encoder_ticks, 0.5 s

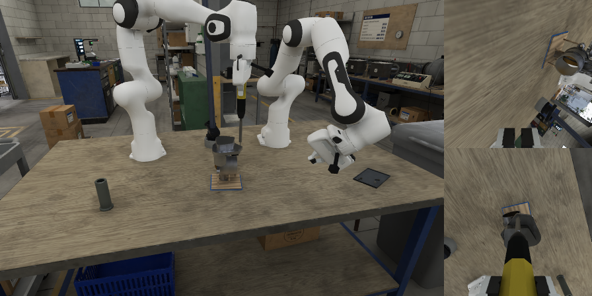R joints 47 -3 -1 114 0 69 -19, 434 31 1150, 0 0 -100, 90 -43 0, 30. L joints 3 25 -10 119 40 78 -44, 525 302 885, -44 -62 -65, -4 -71 71, 6. Camera 1310 -239 1325, -89 20 -40, 22 98 -1
2585,2011,2037,3344,2048,2837,1837,30,2082,2337,1939,3407,2500,2941,1552,6

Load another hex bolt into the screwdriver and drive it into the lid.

2585,2010,2037,3342,2048,2839,1838,0,2055,2284,1920,3500,2374,2708,1180,8
